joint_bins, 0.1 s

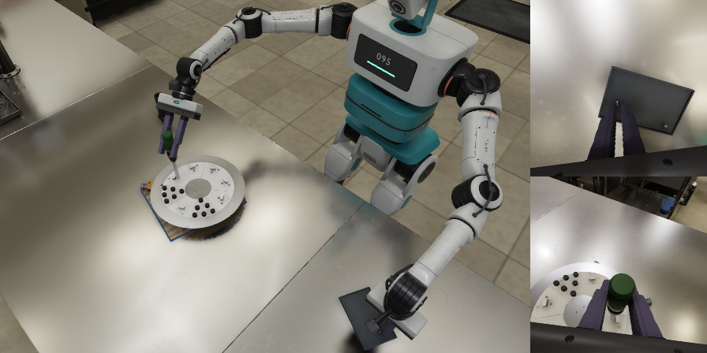R joints 84 48 -87 66 -83 42 -13, 724 -294 190, 63 33 -71, 46 -89 -1, 30. L joints 68 38 -64 38 -110 90 1, 557 453 27, -11 -1 -99, 7 -100 0, 10. Torso joints 350. Base. Camera 1029 515 1025, -43 -49 -76, -77 64 1

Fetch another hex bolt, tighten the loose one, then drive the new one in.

128 128 128 128 128 128 128 1 126 131 129 135 128 126 130 20 128 128 128 128
